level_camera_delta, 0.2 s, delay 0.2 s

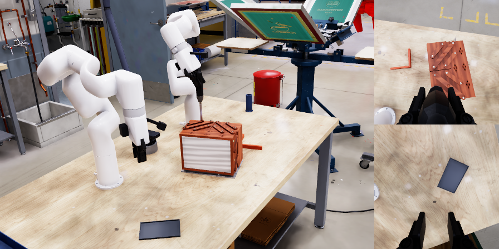R -209 618 1230, 0 100 0, 43 0 -90, 34. L 16 508 1701, 45 86 -23, -46 0 -89, 34. Camera 907, -3 39 92, 100 7 0

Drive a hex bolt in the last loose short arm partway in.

L500501500500500500466
